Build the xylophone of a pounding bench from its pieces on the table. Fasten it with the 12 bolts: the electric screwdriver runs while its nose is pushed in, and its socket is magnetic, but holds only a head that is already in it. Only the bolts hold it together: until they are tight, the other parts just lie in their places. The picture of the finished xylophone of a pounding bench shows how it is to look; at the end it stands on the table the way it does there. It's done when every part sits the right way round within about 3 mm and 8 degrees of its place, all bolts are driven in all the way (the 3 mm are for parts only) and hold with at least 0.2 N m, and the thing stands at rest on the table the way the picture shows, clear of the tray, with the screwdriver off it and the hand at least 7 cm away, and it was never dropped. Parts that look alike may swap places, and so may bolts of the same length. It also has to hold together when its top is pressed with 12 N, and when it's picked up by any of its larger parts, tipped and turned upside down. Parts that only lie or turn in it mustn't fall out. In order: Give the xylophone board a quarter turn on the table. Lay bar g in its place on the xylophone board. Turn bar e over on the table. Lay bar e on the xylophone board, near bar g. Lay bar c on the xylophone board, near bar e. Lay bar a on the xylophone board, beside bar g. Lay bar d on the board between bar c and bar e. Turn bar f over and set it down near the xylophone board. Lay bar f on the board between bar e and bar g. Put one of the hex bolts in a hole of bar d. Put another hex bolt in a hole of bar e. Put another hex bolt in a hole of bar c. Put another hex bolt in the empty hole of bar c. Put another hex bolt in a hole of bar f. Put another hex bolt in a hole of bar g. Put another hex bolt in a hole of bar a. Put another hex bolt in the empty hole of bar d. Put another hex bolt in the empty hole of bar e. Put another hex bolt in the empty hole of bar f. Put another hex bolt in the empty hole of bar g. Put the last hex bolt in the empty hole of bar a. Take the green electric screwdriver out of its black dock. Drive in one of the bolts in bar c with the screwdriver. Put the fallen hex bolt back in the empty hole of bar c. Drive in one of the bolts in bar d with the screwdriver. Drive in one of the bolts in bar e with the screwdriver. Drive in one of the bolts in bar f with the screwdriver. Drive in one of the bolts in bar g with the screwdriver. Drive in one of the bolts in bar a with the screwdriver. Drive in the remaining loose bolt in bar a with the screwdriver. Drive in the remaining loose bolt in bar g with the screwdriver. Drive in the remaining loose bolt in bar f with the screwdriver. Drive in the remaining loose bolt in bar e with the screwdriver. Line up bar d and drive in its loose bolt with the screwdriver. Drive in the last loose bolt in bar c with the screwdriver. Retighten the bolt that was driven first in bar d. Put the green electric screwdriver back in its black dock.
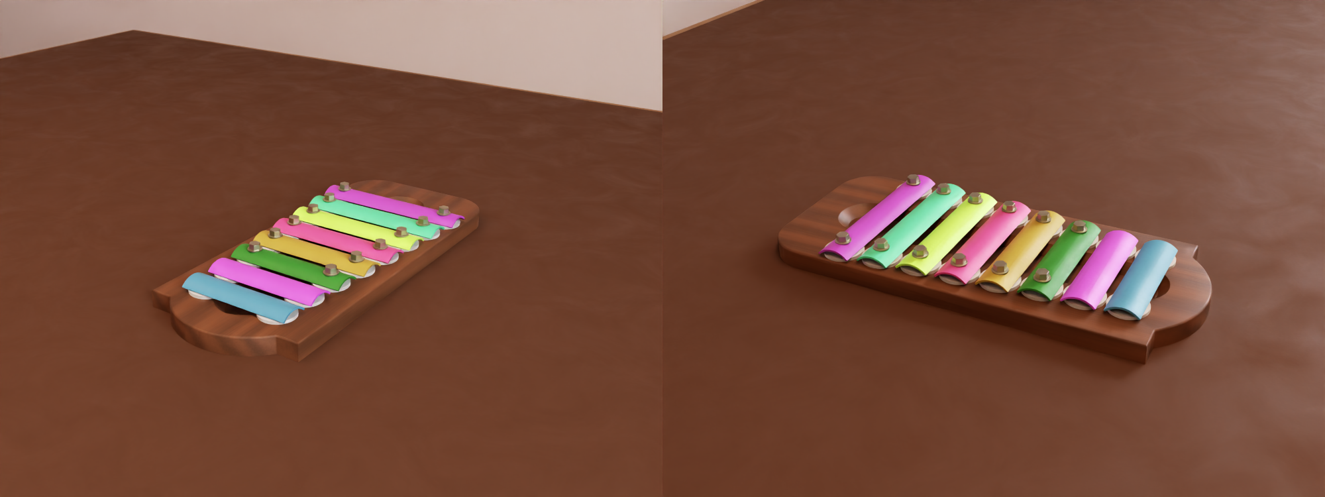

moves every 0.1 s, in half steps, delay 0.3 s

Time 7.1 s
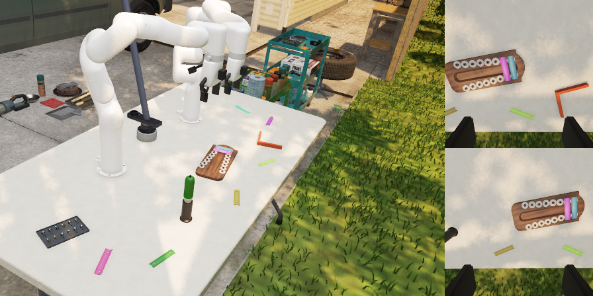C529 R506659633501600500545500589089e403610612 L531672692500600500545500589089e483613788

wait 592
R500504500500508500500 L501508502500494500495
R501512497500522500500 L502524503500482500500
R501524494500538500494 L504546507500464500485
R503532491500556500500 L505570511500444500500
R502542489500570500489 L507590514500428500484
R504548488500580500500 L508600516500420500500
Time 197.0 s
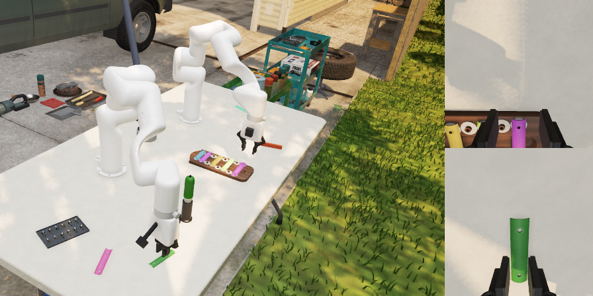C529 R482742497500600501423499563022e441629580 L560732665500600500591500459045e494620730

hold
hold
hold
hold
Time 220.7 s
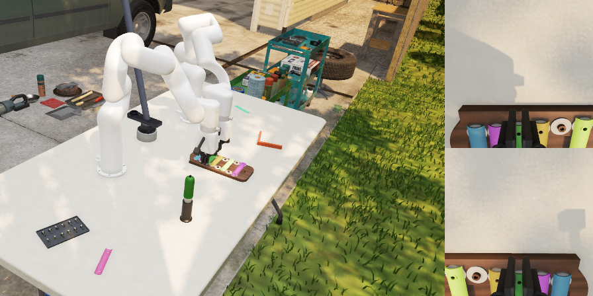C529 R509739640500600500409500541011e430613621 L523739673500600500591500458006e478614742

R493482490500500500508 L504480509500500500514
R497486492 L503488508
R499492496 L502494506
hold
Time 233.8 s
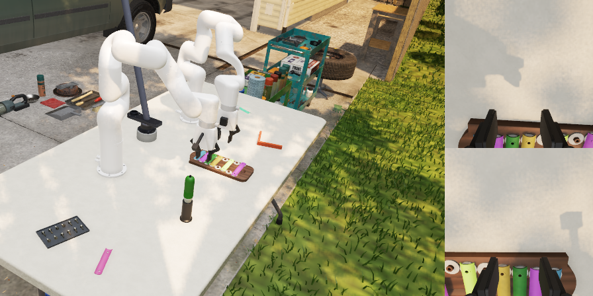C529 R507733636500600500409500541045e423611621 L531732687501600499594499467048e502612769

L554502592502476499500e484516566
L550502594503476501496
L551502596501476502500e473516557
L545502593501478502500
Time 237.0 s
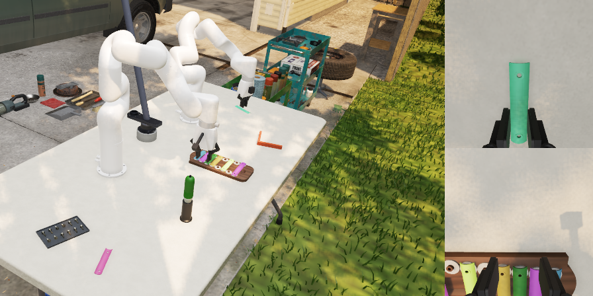C529 R507733636500600500409500541045e423611621 L560742819500600500574500568019e469628812

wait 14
L500504500
L500512500
L500518500e508508512
L499518503
L499518503
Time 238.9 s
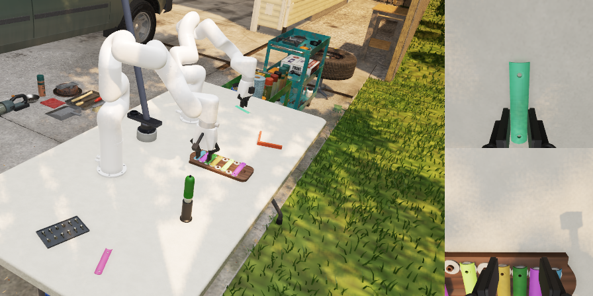C529 R507733636500600500409500541045e423611621 L560743819500600500574500568019e470628812

L500512500
L500510500
L500508500
L499506496
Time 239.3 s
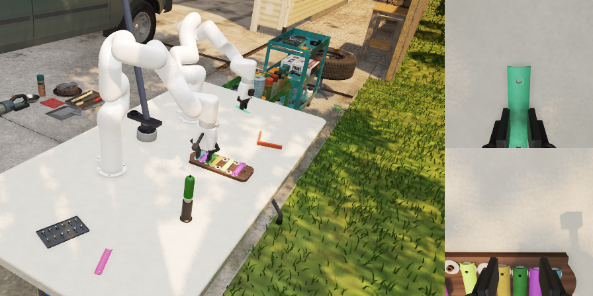C529 R507733636500600500409500541045e423611621 L560746820500600500574500568019e471630814

L499504484
L498504468500502500500
L496504447498504501497
L496504436498504501509
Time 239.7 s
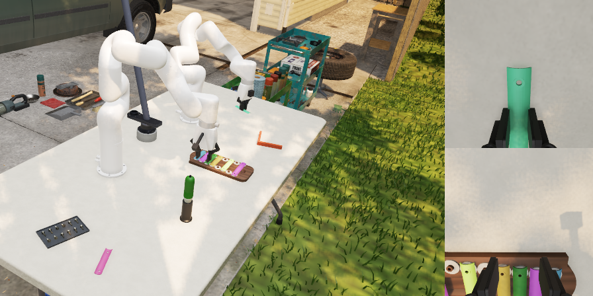C529 R507733636500600500409500541045e423611621 L560747819501600500573499568020e472630815

L495504424500504500500e509490492
L494504418500506500500
L494504418498506501500
L494504418498506501500
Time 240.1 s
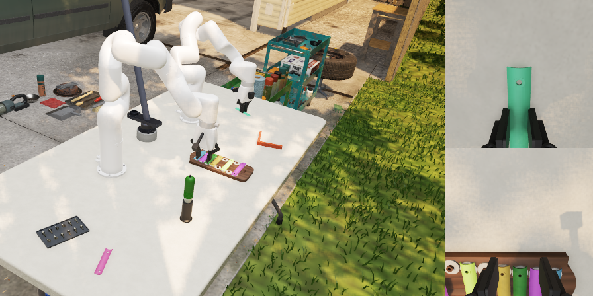C529 R507733636500600500409500541045e423611621 L560747809501600500575499566020e473628813

L494504415498506501500e522492493
L491504415498506501500
L491504415498508501500
L492504419498512501500e531496496
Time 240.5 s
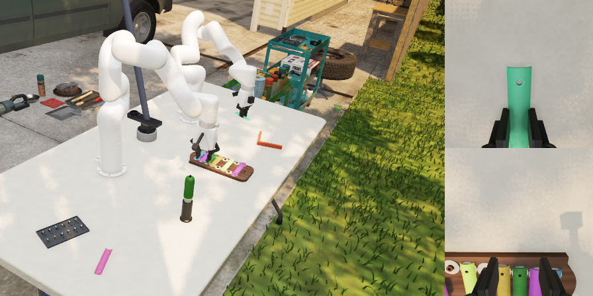C529 R507733636500600500409500541045e423611621 L560747793501600501577499564020e476625810

L491506415498520501500
L491506417498524501500
L490506416498528501500e539500498
L488504417498530501500
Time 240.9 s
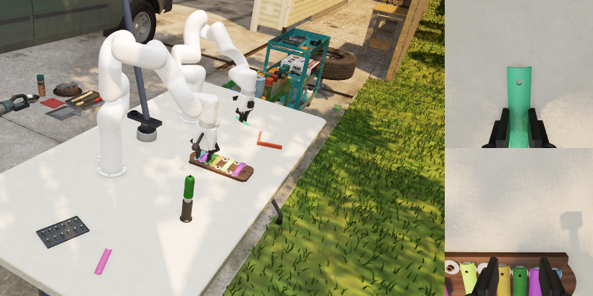C529 R507732636500600500409500541045e423611621 L559747777501600501581499559020e481624809

L487504415498530501500
L490504416498530501500e553500489
L491504422498530501500
L491504417498532501500
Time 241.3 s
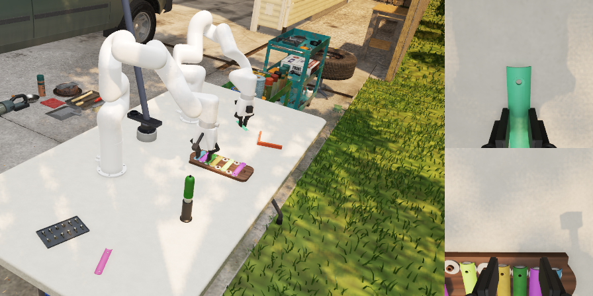C529 R507732636500600500409500541045e423611621 L558747760501600500591499542020e489623808

L490504420500530500500e558500478
L490504420498528501500
L489504418498528501500
L489506418500528500500
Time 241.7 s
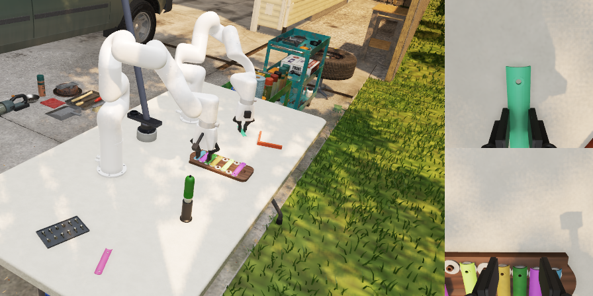C529 R507732636500600500409500541045e423611621 L556748744501600501598499522020e499622804

L487506420498526501500e559506466
L487506420498526501507
L487506420498524501500
L486506418498524501500e556514461
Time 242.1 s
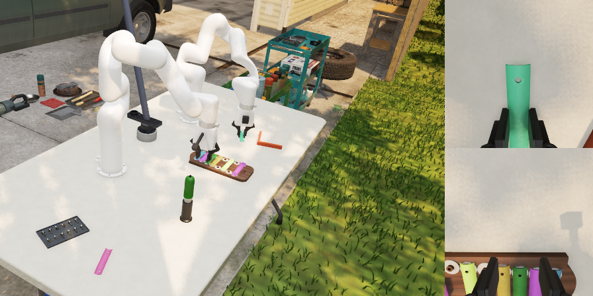C529 R507732636500600500409500541045e423611621 L555748728501600501600499503021e510622798

L487504420498522501500
L489504418498522501500
L490506420499522498500
L491506425499520498500e546522457
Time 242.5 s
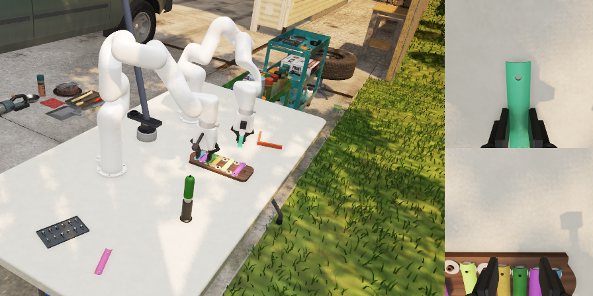C529 R507732636500600500409500541045e423611621 L554748712500600501599500487021e521624791

L488506436497516499500
L492506448498512501500
L491506453498512501500
L492504462500510500515
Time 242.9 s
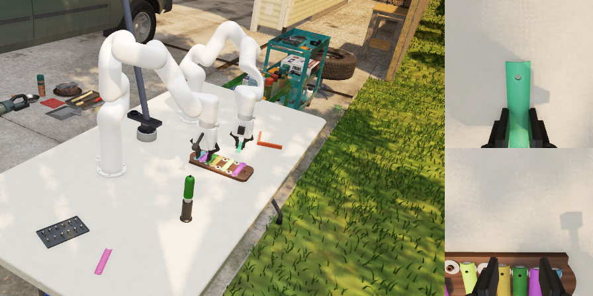C529 R507732636500600500409500541045e423611621 L552748697500600501596500473021e530628782

L493502478497504499504
L494496492497502499511
L500486500
L500474500500500500510
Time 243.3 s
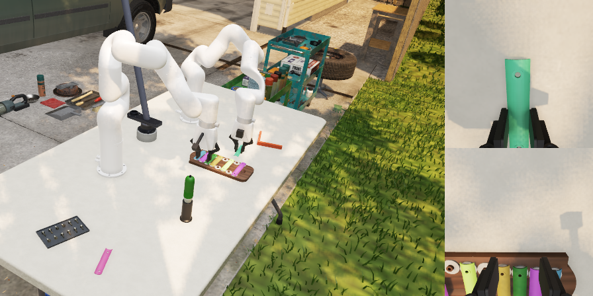C529 R507732636500600500409500541045e423611621 L551748688500600501594500466026e535631776

L502472499
L502478499
L500488500
L500496500
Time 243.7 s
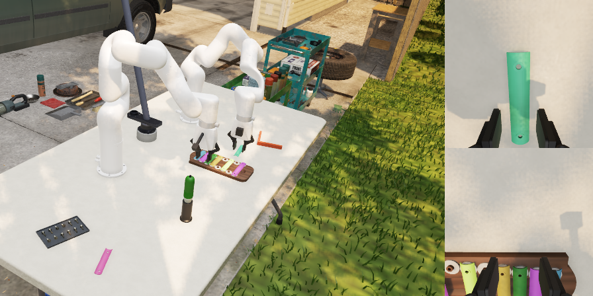C529 R507733636500600500409500541045e423611621 L550744688501600500594500466041e534629777

hold
hold
hold
hold
hold
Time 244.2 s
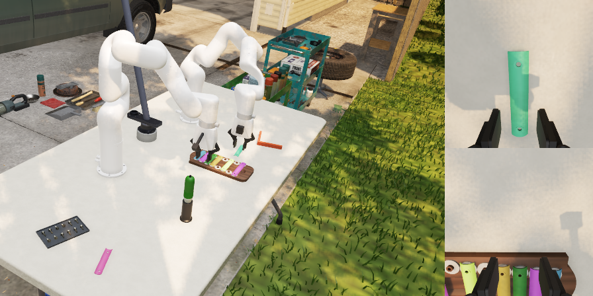C529 R507733636500600500409500541045e423611621 L550742688500600500594500466040e532628778

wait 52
R507500507 L501488502
R519502518500498500503 L502472503
R538504535500496500503 L508466523
R556508549500496500503 L518474553e472494555
R571508563500494500496 L529486579500498500500
R575508566500494500494 L530496593
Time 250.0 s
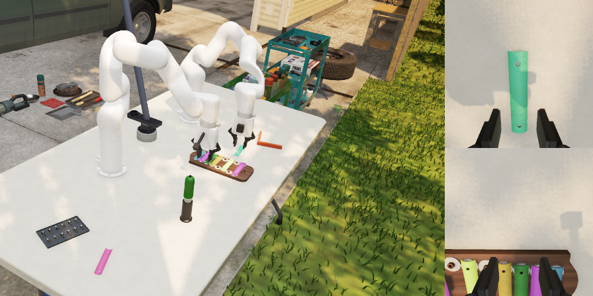C529 R509733638500600500409500541045e425611621 L551739688501600500594500466040e531628779

R578506571500494500500 L528510585501498502500e470506560
R579506572500494500500 L521526565501496502500
R576508572500492500500 L509534532
R573510567 L502534506
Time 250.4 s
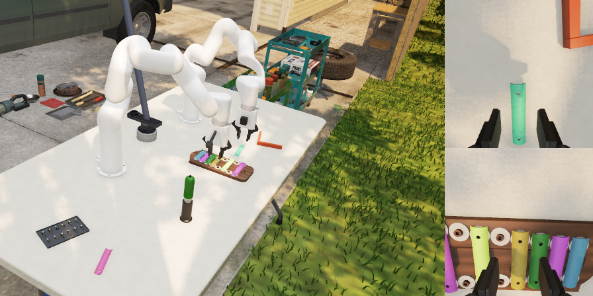C529 R522734650500600500407500538041e439616622 L555735703501600500594499467040e523626791

R566518560502496499500 L499524496500500500500
R545528547502496499503 L499512496
R525532527
R512532518 L500500500
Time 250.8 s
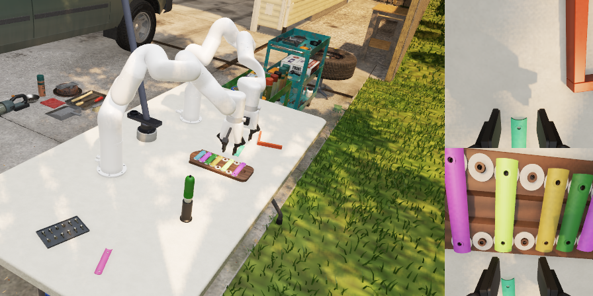C529 R539736664499600500406499534041e454625626 L558742711500600500595500468040e523627795

R504524509499500498497
hold
hold
hold
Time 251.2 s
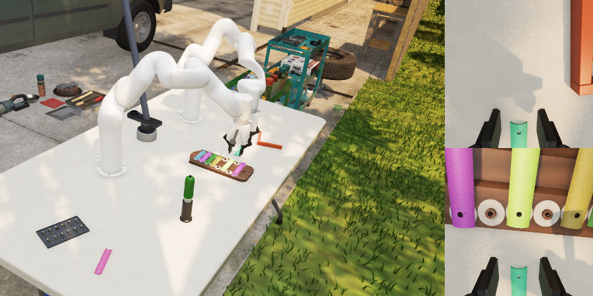C529 R545742672499600500405499532044e462632629 L558743711500600500595500468040e524628794

hold
hold
hold
hold
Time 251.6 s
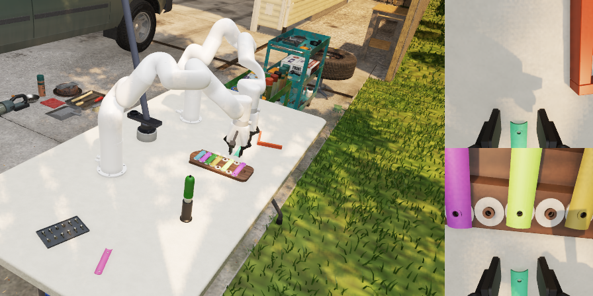C529 R545743672500600500405500532040e462632630 L558743711500600500595500468040e524628794

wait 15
R500502500500500500468 L500502500500500500468
R501504502 L500504500
R501508502 L499506498
R501510502 L499510498
R500512500 L501512497
R498514501 L502514499
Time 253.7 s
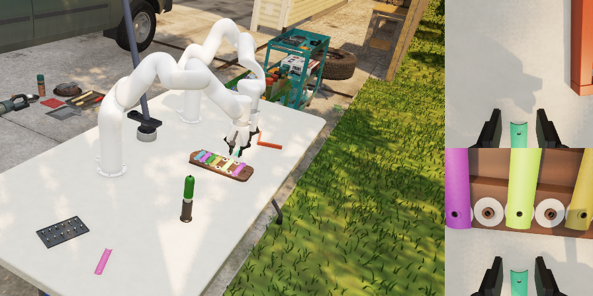C529 R545744672500600500405500532031e462633630 L558743711500600500595500468035e524628794

R498512501 L501510497
R500510500 L497510499
R503506501 L498508497
R502506503 L498508497
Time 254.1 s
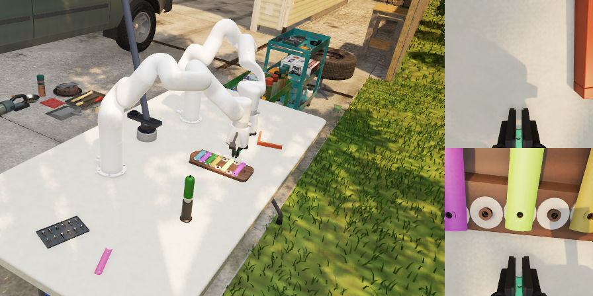C529 R546746672500600500405500532006e463634630 L558746710500600500595500468007e525628792

R502506506 L499506496
R502504506 L497502492
R501502509 L496502491
R502502511 L496502491
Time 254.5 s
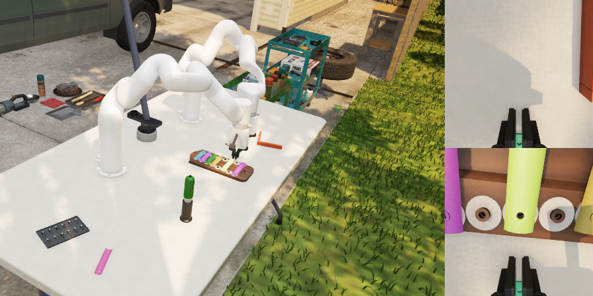C529 R546748673500600500405500532006e464635631 L558748710500600500595500468006e527629791

R502502513 L496502491
hold
hold
hold
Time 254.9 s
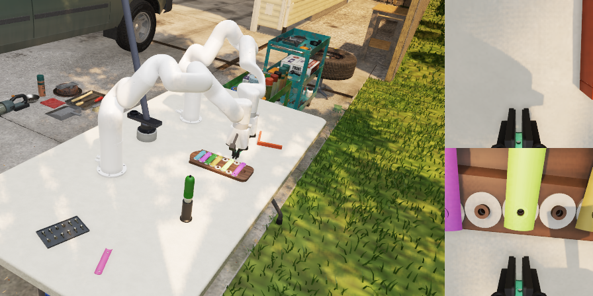C529 R546748673500600499405500532006e464635631 L558748709500600501595500468007e527629790

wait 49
R502498513 L496498491
R502488513 L496486491
R501472512 L495472489e492498513
R502456506 L496460483
